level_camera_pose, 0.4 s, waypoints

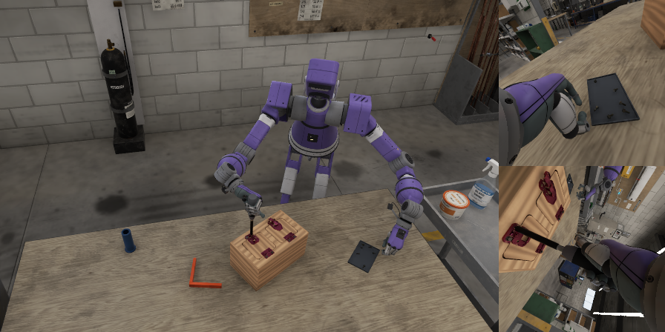R 48 1082 966, 4 33 -94, 100 6 6, 0, tips 65 96 78, 21 30 72, 6 27 61, -11 24 57. L 637 1350 1049, -26 96 8, 33 1 94, 7, tips 17 -31 106, 18 -63 108, 7 -43 74, -10 -40 66. Base. Camera 1386, 2 64 77, 100 -3 0
R512771491504533406600506506000t500500500i500500500m500500500r500500500 L659837512474596508533501594007t500500500i500500500m500500500r500500500 B500500500

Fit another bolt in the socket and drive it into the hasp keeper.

R513771492504533406600507506000t500499502i500500495m500503498r500503494 Lt501501501i500500501
